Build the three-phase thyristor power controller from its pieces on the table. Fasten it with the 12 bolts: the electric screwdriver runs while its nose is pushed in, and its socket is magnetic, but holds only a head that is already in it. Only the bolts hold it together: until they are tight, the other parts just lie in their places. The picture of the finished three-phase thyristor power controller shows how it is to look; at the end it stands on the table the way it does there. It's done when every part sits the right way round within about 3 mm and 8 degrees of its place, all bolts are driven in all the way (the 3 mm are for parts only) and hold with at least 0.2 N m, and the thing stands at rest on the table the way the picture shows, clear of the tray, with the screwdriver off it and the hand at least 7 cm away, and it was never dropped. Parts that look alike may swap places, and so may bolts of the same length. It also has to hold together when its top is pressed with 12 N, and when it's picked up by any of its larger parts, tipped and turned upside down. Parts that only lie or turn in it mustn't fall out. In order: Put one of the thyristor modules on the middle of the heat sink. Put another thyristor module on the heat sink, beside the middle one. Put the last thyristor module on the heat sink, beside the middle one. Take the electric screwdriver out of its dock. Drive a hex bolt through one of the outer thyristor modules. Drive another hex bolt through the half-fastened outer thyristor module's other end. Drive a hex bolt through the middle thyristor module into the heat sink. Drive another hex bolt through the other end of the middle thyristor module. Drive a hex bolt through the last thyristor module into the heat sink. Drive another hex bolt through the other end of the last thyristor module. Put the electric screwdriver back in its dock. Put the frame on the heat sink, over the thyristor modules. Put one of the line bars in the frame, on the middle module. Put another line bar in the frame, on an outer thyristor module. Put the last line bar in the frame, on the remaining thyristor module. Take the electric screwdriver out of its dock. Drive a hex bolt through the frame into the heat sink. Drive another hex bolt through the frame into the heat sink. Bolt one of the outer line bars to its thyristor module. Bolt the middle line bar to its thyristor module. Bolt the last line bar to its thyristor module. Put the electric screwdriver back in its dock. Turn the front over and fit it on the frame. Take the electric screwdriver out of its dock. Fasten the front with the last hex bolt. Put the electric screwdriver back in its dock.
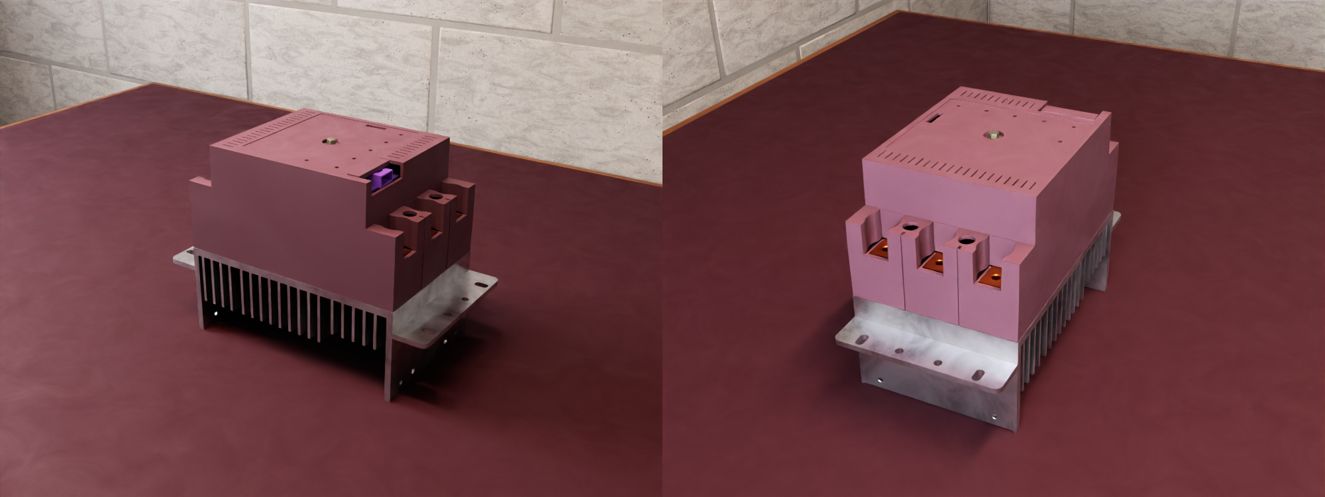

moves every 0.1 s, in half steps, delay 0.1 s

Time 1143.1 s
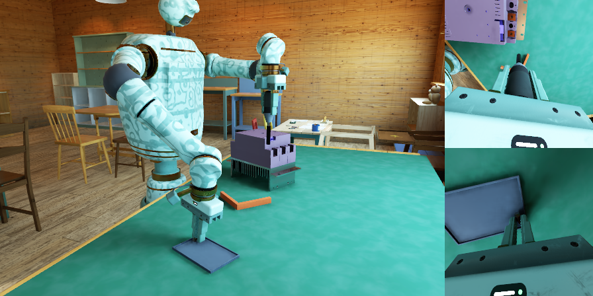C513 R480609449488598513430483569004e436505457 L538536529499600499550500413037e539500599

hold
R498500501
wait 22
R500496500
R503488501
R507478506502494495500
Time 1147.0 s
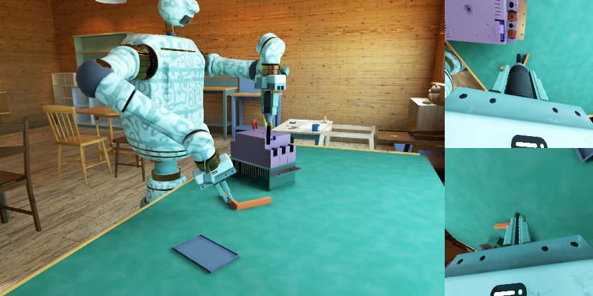C513 R502591476540587528414546479004e420502456 L538536529499600499550500413037e539500599

R541474561478454449500
R541474561475456447500
R540474559472460449500
R540474559469462448500
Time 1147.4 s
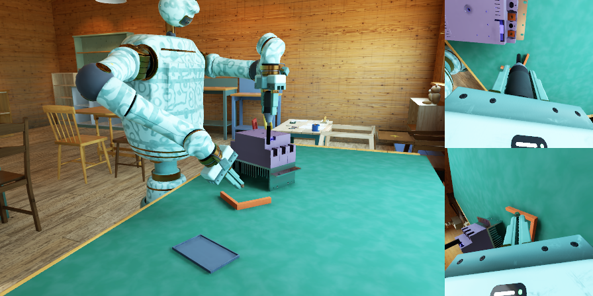C513 R512585489561573532450566444004e420505456 L538536529499600500550500413037e539500599

R541472561468464446500
R541470561466468445500
R542470558461472445500
R542470556458478444500
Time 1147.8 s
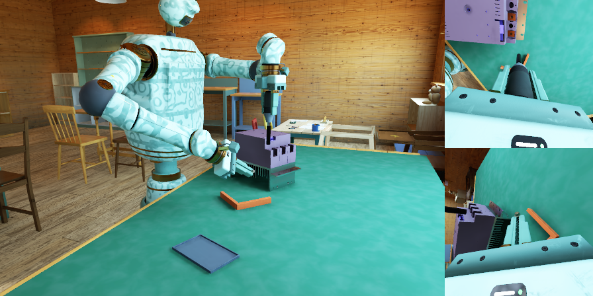C513 R522579502577553535496559419004e419517459 L538536529499600499550500413037e539500599

R540470557457482445500
R538472553458486448500
R538476549461490454500
R539482544468494461500
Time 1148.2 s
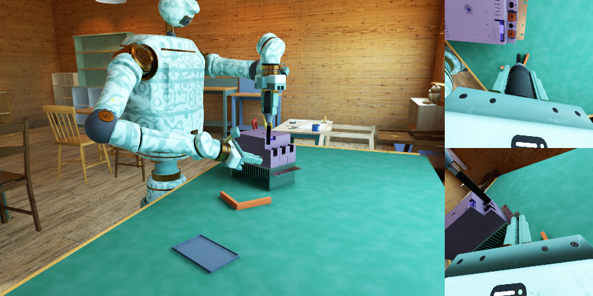C513 R531573514589531534527524407004e417536470 L538536529499600499550500413037e539500599

R538490534478496475500
R532496523487498486500
R521500513
R511502506
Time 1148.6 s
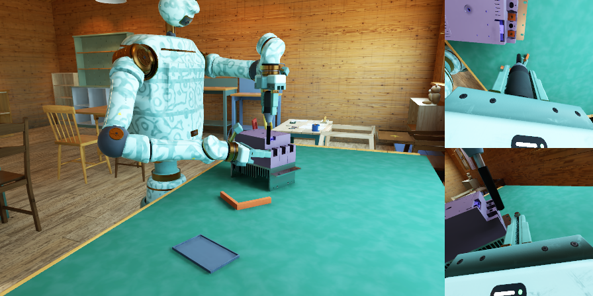C513 R539570522593518533534500406004e421547479 L538536529499600500550500413037e539500599

R503500503500500500500
hold
hold
hold
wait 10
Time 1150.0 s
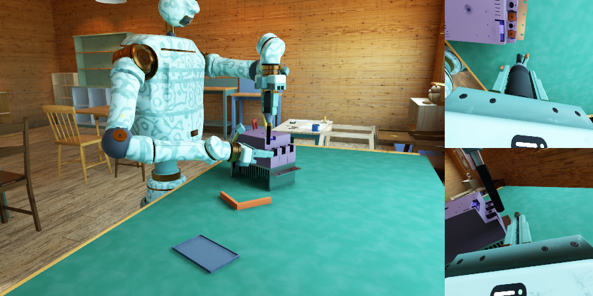C513 R541570522593517533534500406004e423548480 L538536529499600500550500413037e539500599

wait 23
L499498498500498500500
L501498493500494500500
L503500486502490499500
L505502476501484497500
L505504472499482498500
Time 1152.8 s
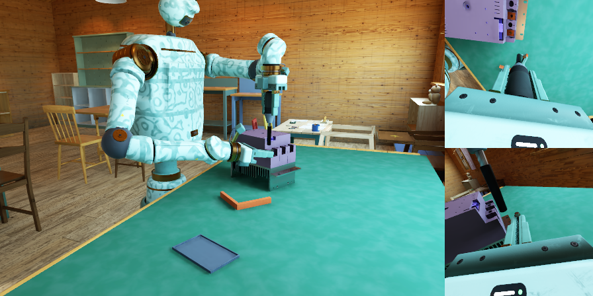C513 R541570522593517533534500406004e423548480 L539536527499600500553501416037e538499597

L505504481499486498500
L502502490499492498500
L501500497
hold
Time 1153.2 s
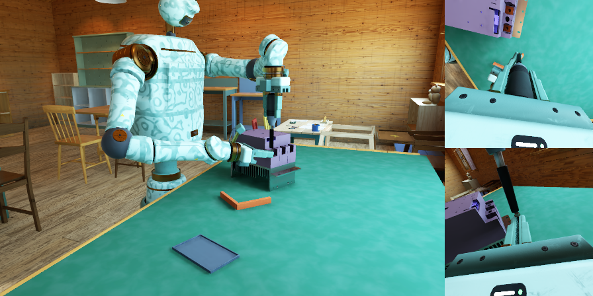C513 R541570522593517533534500406004e423548480 L540538522500600500562500421037e535499592

hold
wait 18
L498498501
L498500501
L499502503
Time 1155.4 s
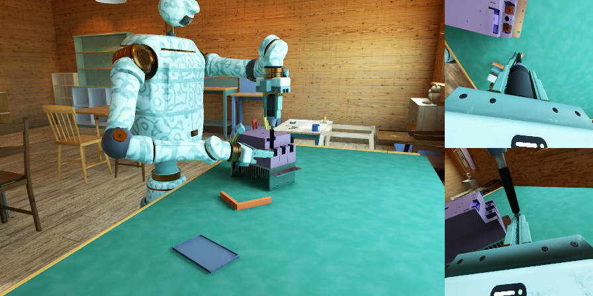C513 R541570522593517533534500406004e423548480 L540538522500600500562500422037e535499593

L499504503
L500502500500496500500
L500500500500488500500
L498500501500478500500
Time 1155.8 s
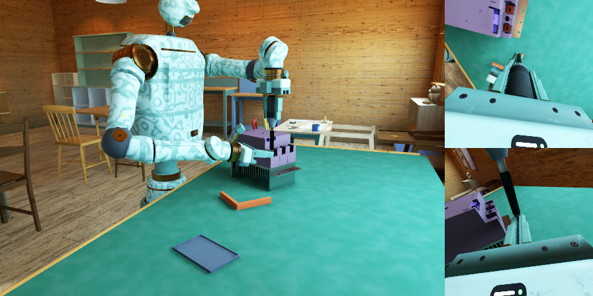C513 R541571522593517533534500406004e423548480 L540539522500600500564500423037e535500593

L498500501500472500500
L500500500500468500500
L500500500500468500500
L498500501500472500500
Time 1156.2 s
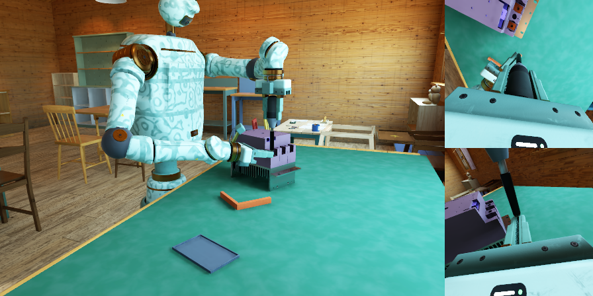C513 R541570522593517533534500406004e423548480 L540540522500600500579500439037e535498593

L499496503500480500500
L499496503500488500500
hold
hold
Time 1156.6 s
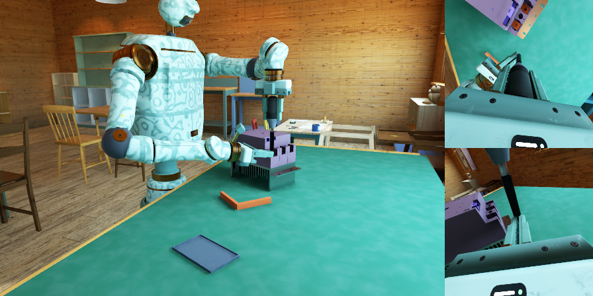C513 R541570522593517533534500406004e423548480 L540540522500600500587500450037e536498593

hold
L498496501
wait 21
R500500500500500500514
R500500500500500500510
hold
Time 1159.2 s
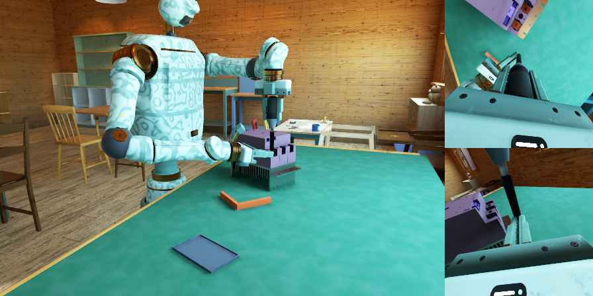C513 R541570522593517533534500406009e423548480 L540540522500600500587500450037e536498593

R499498503
R496498502
R490498498
R484496494499500503500
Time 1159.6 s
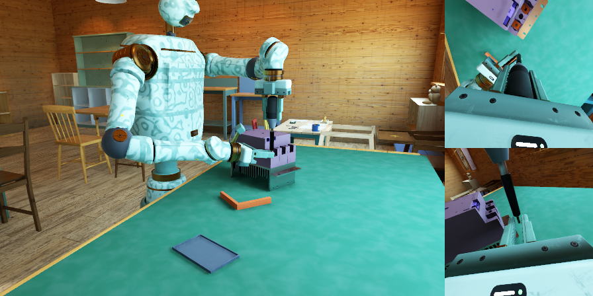C513 R541571522593517533534500406014e422548480 L540540522500600501587500450037e535497593

R476492484498502510500
R469488474497502519500 L499496503
R465482463497504529500 L499488507
R462478453493506540500 L498478516
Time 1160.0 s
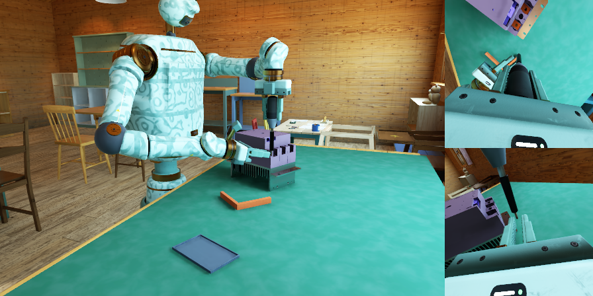C513 R536569519591525532533501406014e420542474 L540540522500600501587500450037e536497593

R462476447492506547500 L499460529
R461476440492508551500 L498446542
R461474439491512554500 L498434555
R459474439491512554500 L496436567
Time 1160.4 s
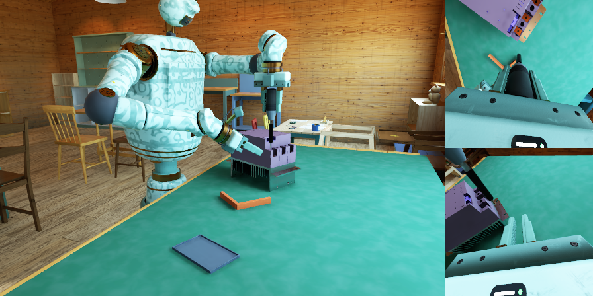C513 R527564507580555525526507404014e421517459 L540532528500600500587500450037e540493599

R458472442489510555500 L496450578
R458470442488512553500 L496468587e533482577
R460468441488514553500 L495486596
R462466442487514551500 L495500596
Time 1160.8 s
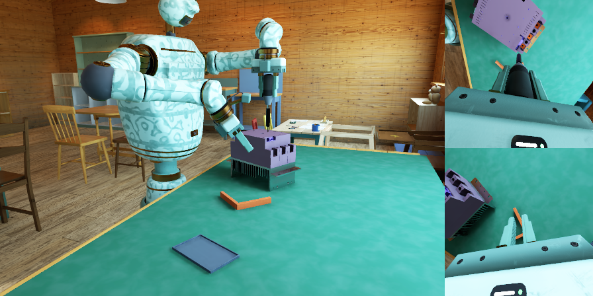C513 R518558494553583513513507401014e423503456 L539522544501600500587499450037e548486614

R465468450487512545500 L495508589
R468474457488510538500 L494512579
R478480470492506527500 L495514559
R488488483496504515500 L497516538
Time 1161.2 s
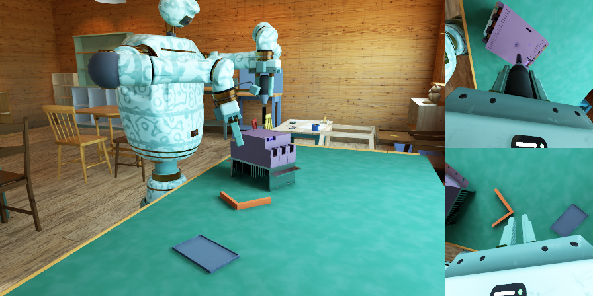C513 R509552482524597502502502400014e429496455 L539524564500600500587500450037e553486632

R494496492497502508500 L499512518
R497498499 L498506505
L498502501
hold
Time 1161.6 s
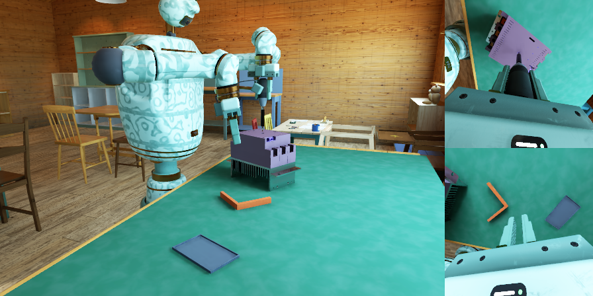C513 R508550480516599500501500400014e431495455 L538527569500600501587500450037e553488637

hold
hold
hold
hold
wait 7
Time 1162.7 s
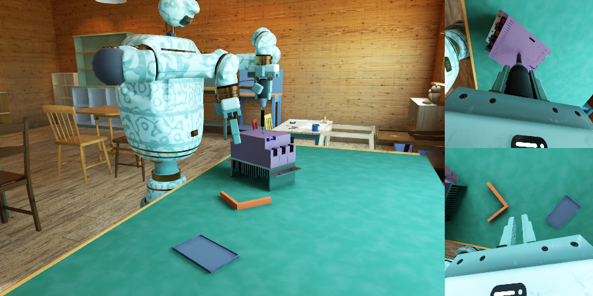C513 R508550480516599500501500400014e431495455 L538527569500600501587500450037e553489637

hold
hold
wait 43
L498498501
L498500501
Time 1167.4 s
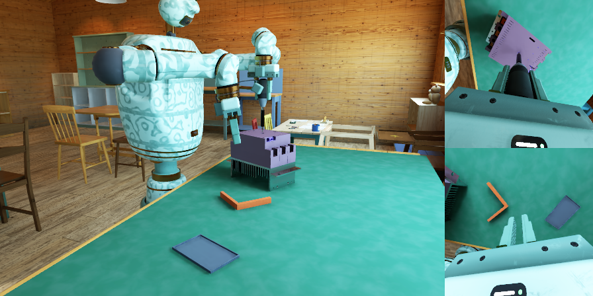C513 R508550480516599500501500400014e431495455 L538527569500600501587500450037e553489637

L498504501
L498506501
L498508501e500516500
L499506503
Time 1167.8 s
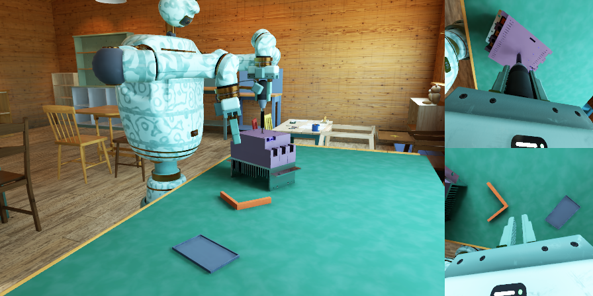C513 R508550480516599500501500400014e431495455 L538529569500600501587500450037e553489637

L499506503
L498504501
L498502501
hold
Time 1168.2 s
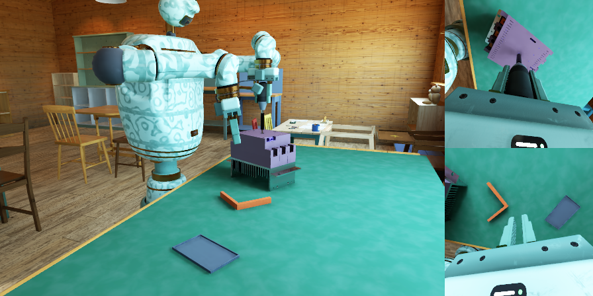C513 R508550480516599500501500400014e431495455 L538530569500600501587500450037e553492637

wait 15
L500498500
L499496498
L497494499
hold
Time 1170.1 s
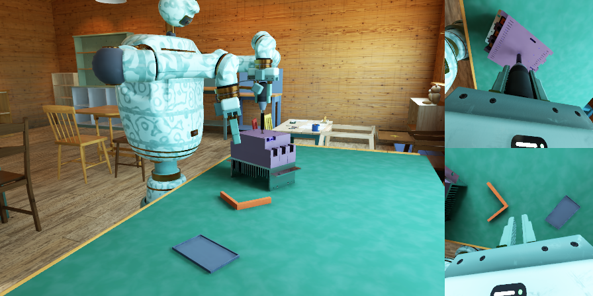C513 R508550480516599500501500400014e431495455 L538530569500600501587500450037e553492637

hold
L500498500
L500500500
hold
